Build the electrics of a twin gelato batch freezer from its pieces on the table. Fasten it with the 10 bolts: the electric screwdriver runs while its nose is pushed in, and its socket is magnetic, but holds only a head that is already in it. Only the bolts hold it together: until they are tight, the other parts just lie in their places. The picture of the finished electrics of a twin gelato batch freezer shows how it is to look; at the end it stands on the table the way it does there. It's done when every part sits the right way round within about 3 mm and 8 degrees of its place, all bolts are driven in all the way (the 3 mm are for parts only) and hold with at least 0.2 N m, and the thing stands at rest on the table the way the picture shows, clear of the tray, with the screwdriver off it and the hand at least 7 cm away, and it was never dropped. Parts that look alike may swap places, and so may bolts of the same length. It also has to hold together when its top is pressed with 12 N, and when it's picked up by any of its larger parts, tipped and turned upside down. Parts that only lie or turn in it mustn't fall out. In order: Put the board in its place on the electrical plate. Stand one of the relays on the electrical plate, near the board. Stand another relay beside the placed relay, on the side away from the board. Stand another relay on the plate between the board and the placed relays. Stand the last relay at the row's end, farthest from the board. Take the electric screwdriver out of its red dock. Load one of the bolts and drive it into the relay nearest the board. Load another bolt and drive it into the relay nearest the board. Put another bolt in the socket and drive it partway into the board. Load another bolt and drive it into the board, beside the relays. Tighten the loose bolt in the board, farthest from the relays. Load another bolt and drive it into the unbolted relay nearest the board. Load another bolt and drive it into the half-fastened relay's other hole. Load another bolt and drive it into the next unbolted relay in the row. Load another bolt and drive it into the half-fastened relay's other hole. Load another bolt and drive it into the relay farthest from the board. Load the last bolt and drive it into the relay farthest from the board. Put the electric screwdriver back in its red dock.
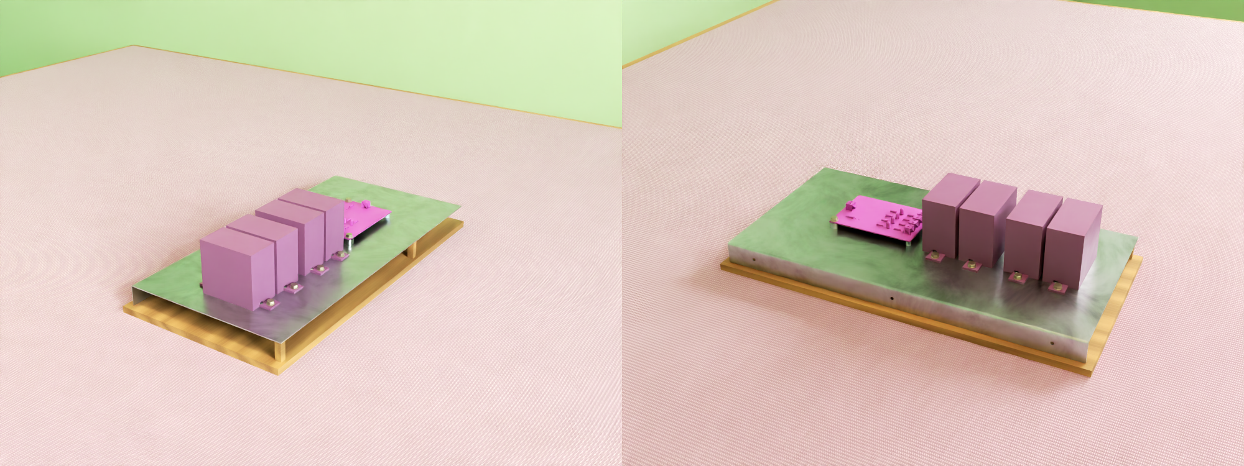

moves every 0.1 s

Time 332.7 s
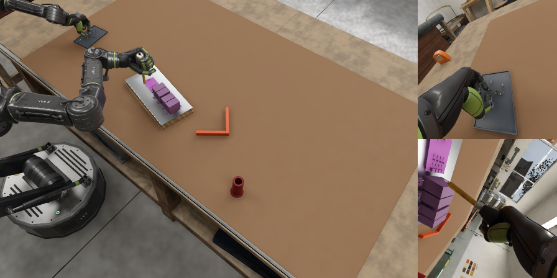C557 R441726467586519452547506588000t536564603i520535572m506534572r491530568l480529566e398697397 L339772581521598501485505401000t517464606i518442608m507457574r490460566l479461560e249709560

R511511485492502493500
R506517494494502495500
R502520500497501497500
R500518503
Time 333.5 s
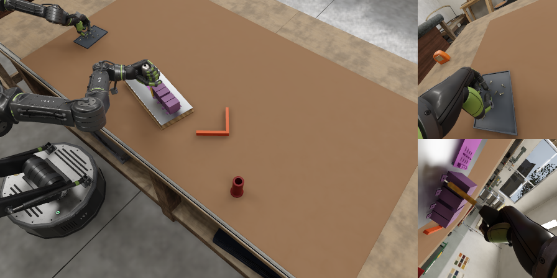C557 R444737465586509450550509586000t536563603i519535572m505534572r491530568l480529566e399701399 L339772581521598501485505401000t517464606i518442608m507457574r490460566l479461560e249710560

Re500498501
Le501499500
Rt498510493e500496503
hold
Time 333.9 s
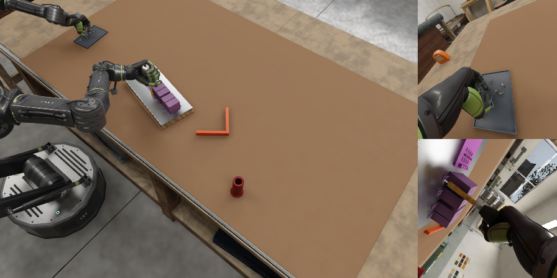C557 R444736465586509450550509586000t536564603i519535572m505534572r491530568l480529566e399701399 L339773581521598501485505401000t517464606i518442608m507457574r490460566l479461560e249709560

hold
Rt498510494
R498498499m501507480
hold
hold
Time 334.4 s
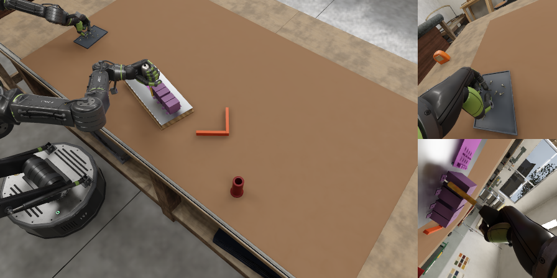C557 R444736465586509450550509586000t536564603i519535572m506534572r491530568l480529566e399700399 L339772581521598501485505401000t517464606i518442608m507457574r490460566l479461560e249708560

Rr499510480
hold
hold
hold
Rm500507480l498510482
